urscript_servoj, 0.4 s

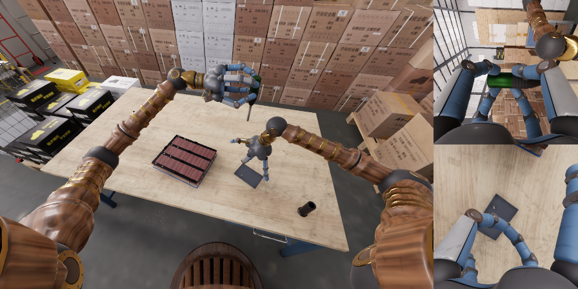R joints 60 65 -98 118 68 -80 108, 595 -170 125, 9 25 -96, 66 -74 -13, 0, tips 0 -8 162, 134 0 167, 0 8 162, -136 0 166. L joints 33 59 -63 101 125 -53 -6, 636 -134 530, -18 -98 -1, -72 14 -68, 38, tips 0 30 176, 30 2 177, -1 -28 176, -28 -2 176. Torso joints 355. Base. Head 0 50. Camera 114 -2 834, 64 0 -77, 0 -100 0
servoj([1.0491, 1.1430, -1.7051, 2.0627, 1.1808, -1.3951, 1.8789]) # right
rq_move(255) # right
set_thumb([0.000, -0.008, 0.162]) # right
set_index([0.134, 0.000, 0.167]) # right
set_middle([0.000, 0.008, 0.162]) # right
set_ring([-0.136, 0.000, 0.166]) # right
servoj([0.5715, 1.0278, -1.1011, 1.7713, 2.1903, -0.9330, -0.1010]) # left
rq_move(205) # left
set_thumb([0.000, 0.030, 0.176]) # left
set_index([0.030, 0.002, 0.177]) # left
set_middle([-0.001, -0.028, 0.176]) # left
set_ring([-0.028, -0.002, 0.176]) # left
set_torso([0.355])
set_base([0.000, 0.000, 0.0000])
set_head([0.0005, 0.8736])

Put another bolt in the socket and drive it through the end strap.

servoj([1.2479, 1.0877, -1.7028, 2.1043, 1.2705, -1.2382, 1.6195]) # right
set_thumb([0.000, -0.008, 0.161]) # right
set_middle([0.000, 0.007, 0.161]) # right
set_ring([-0.139, 0.000, 0.163]) # right
servoj([0.5706, 1.0295, -1.1001, 1.7705, 2.1908, -0.9322, -0.0996]) # left
rq_move(224) # left
set_thumb([-0.003, 0.009, 0.164]) # left
set_index([0.000, -0.018, 0.158]) # left
set_middle([0.018, 0.003, 0.156]) # left
set_ring([0.002, 0.017, 0.157]) # left
set_torso([0.354])
set_base([0.000, 0.000, -0.0006])
set_head([-0.0022, 0.8755])
